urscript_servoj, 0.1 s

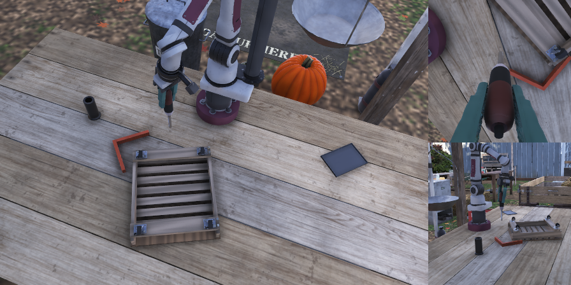R joints 15 -5 126 -32 75 84, 225 -104 238, -10 -16 -98, 91 -42 -3, 30. Camera 806 200 986, -54 -13 -83, -33 94 7
servoj([0.2580, -0.0954, 2.1908, -0.5671, 1.3135, 1.4681])
rq_move(160)

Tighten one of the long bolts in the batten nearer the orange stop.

servoj([0.0618, -0.1273, 2.2315, -0.5491, 1.3189, 1.5584])
rq_move(255)
